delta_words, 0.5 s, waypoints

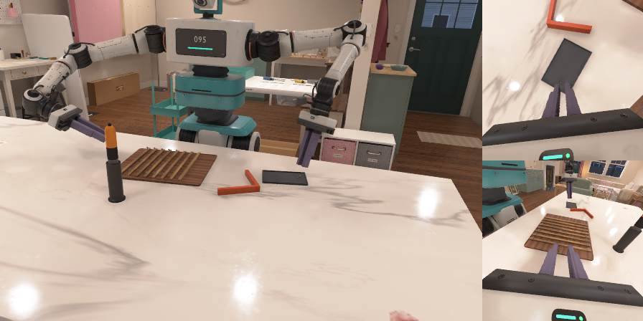R -459 398 1193, 90 44 -5, -6 0 -100, 25. L 225 444 1127, -25 95 -19, -56 2 83, 13. Base. Camera 495, 1 37 93, 100 -4 0

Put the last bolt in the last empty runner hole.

R right 0 L left 10 down 11 near 16 tipnear 16 ccw 9 tipleft 21 B500500500
